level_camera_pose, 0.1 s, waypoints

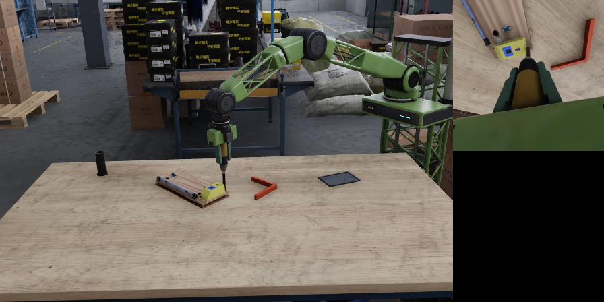R -34 691 1646, 2 100 -1, 73 -1 69, 34. Base. Camera 845, -1 37 93, 100 3 0
R491673661502600499573499569034 B500500500

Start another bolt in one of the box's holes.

R492673661502600499573499568024
